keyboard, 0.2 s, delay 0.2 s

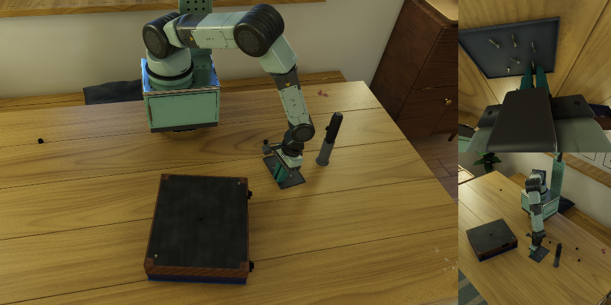R 215 953 785, -16 98 -8, 44 0 -90, 10. Camera 973, 3 73 68, 100 -5 0

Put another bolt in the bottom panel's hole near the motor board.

-
